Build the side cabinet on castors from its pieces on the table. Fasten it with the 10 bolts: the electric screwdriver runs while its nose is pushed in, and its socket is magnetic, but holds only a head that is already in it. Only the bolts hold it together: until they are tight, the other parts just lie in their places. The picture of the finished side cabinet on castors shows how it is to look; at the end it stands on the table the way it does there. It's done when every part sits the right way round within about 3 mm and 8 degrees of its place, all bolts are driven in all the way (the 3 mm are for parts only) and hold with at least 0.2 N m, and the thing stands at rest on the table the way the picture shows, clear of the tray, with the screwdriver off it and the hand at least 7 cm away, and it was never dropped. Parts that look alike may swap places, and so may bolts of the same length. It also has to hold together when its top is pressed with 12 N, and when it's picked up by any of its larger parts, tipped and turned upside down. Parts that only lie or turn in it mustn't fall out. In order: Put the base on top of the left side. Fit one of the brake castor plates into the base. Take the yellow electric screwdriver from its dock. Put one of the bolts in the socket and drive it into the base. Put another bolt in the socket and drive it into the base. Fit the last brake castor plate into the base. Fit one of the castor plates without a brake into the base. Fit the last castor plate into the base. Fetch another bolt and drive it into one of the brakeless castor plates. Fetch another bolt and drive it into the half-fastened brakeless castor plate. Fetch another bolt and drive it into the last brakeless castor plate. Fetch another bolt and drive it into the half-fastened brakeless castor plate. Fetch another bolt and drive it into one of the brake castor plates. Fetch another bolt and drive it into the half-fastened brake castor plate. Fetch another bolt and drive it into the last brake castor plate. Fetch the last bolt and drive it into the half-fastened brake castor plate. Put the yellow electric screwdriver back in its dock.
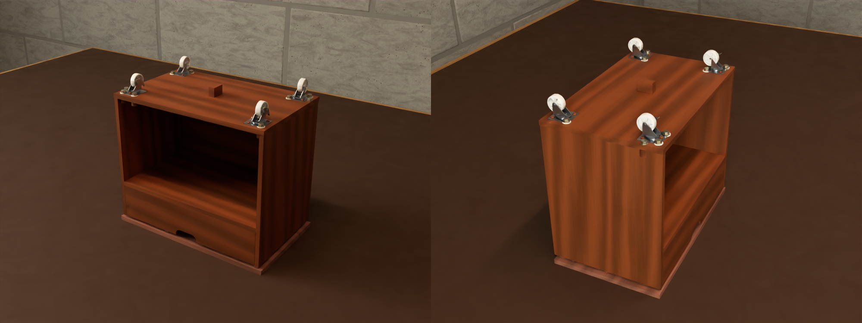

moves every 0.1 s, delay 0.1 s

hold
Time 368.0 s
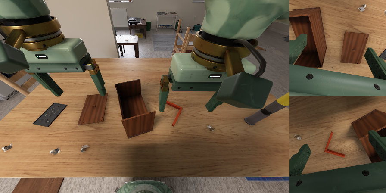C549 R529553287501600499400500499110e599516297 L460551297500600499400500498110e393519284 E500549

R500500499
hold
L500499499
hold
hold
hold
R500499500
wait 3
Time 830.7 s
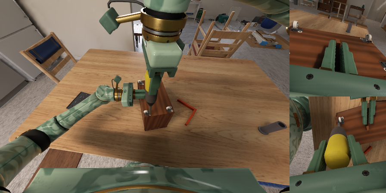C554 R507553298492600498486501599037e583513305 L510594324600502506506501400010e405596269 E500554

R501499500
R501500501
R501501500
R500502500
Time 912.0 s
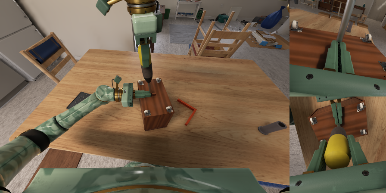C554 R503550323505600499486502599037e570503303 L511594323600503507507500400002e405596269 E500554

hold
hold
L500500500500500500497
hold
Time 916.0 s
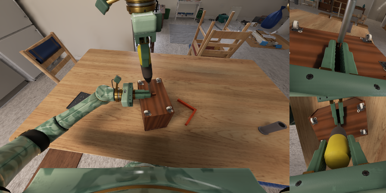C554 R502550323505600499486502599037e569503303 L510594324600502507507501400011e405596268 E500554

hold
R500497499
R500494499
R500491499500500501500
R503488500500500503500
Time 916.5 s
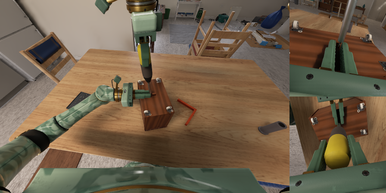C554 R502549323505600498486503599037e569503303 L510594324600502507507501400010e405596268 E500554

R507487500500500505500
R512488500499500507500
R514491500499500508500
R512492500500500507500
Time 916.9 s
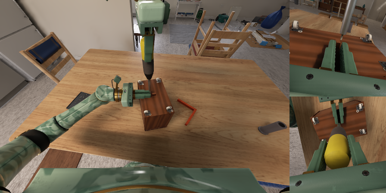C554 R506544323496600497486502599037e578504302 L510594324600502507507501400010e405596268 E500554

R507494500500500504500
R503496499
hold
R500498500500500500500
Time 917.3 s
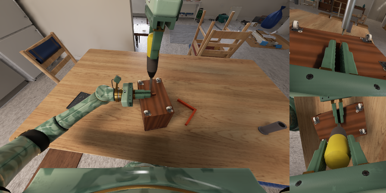C554 R508543323491600497486502599037e581504302 L510594324600502507507501400010e405596268 E500554

hold
R500498499
hold
hold
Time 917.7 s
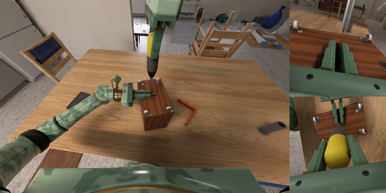C554 R508543323491600497486502599037e581504302 L510594324600502507507501400010e405596268 E500554

hold
hold
hold
hold
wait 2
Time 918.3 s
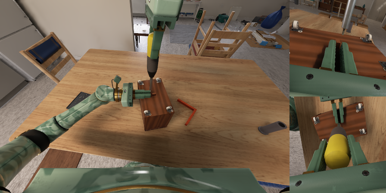C554 R508543323491600497486502599037e581504302 L510594324600502507507501400010e405596268 E500554

hold
hold
hold
hold
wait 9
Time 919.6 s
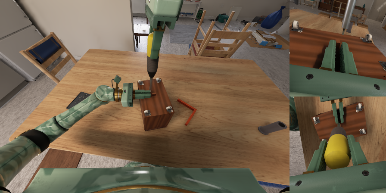C554 R508543323491600497486502599037e581504302 L510594324600502507507501400010e405596268 E500554

hold
hold
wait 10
R499498502
R497498506
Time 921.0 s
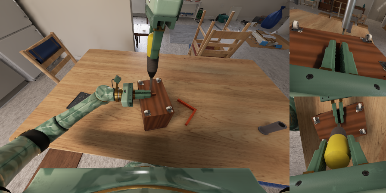C554 R508543323491600497486502599037e581504302 L510594324600502507507501400010e405596268 E500554

R494499514
R491499521
R488498528
R486496532
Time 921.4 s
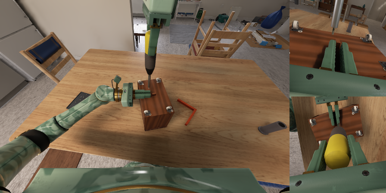C554 R506543329491600497486502599037e577504303 L510594324600503507507501400010e405596268 E500554

R487500529
R490506521
R494510512
R498510505
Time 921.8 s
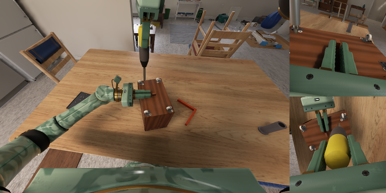C554 R501544340491600497486502599037e566505304 L510594323600502507507501400010e405596268 E500554

R500506501
hold
hold
hold
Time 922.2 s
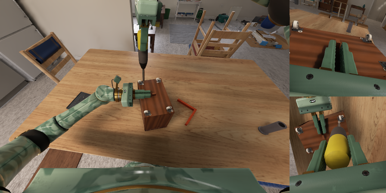C554 R500547341491600497486501599037e566507305 L510594324600502507507501400010e405596268 E500554

hold
R500499499
hold
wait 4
R500500499
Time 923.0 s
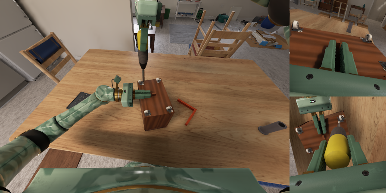C554 R500547341491600497486501599037e566507305 L510594324600502507507501400010e405596268 E500554

R499502499
R499504499
R499504499
R499503499
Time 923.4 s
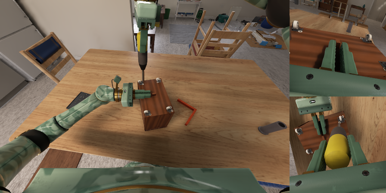C554 R500549341491600497486501599037e566508305 L510594323600502507507501400010e405596268 E500554

R499501500
R499500501
R499500500
R500500500
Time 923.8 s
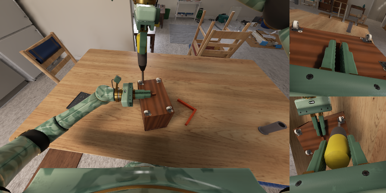C554 R499550342491600497486502599037e566508305 L510594324600502507507501400010e405596268 E500554

R501500500
hold
R500499500
R500500500
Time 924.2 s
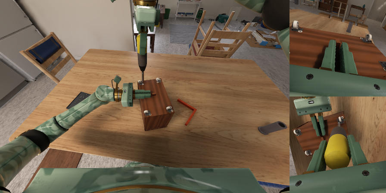C554 R499551342491600497486501599037e566509306 L510594323600502507507501400010e405596268 E500554

R500500499
R500501499
R500501499
R500502499
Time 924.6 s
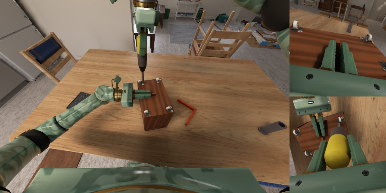C554 R499552342491600497486501599037e566509306 L510594324600502507507501400010e405596268 E500554

R500503499
R500503499
R500498499 L500500499
hold
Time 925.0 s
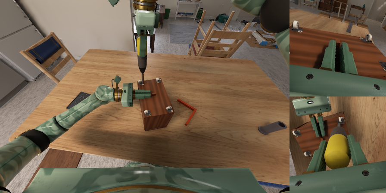C554 R499553342491600497486501599037e566510306 L510594324600503507507501400010e405596268 E500554

hold
hold
hold
hold
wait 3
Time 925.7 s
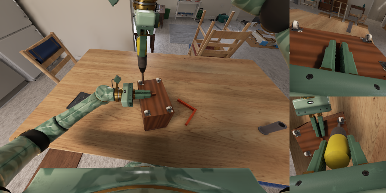C554 R499553342491600497486501599037e566510306 L510594323600503507507501400010e405596268 E500554

R500499499
R500500499
R498500500
R496500500
R496500499500500501500
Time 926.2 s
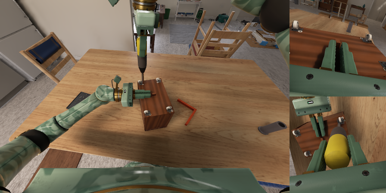C554 R499553342491600497486501599037e565510306 L510594324600503507507501400010e405596268 E500554

R499500497
R502500496
R504500499
R504501501
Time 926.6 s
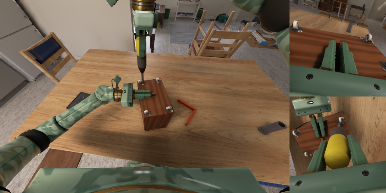C554 R499553341491600499486500599037e567510306 L510594323600503507507501400010e405596268 E500554

R501501503
R498501502
R496501500
R497501497
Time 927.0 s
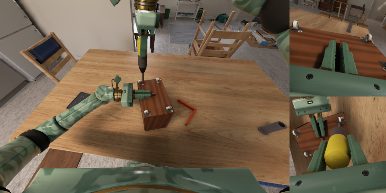C554 R499553342490599497486502599037e566510306 L510594323600503507507501400010e405596268 E500554

R499500496
R501500497
R501500499
hold
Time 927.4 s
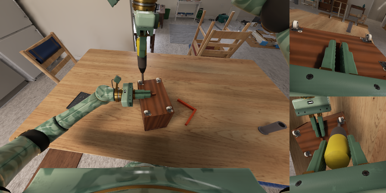C554 R499553341491600498486500599037e566510306 L510594323600503507507501400010e405596268 E500554

R500501500
R499502499
R499503499
hold
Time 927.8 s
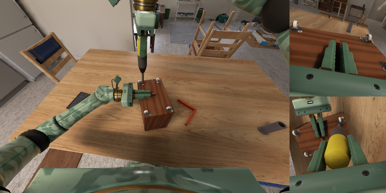C554 R499553342491600498486501599037e566510306 L510594323600503507507501400010e405596268 E500554

hold
hold
hold
hold
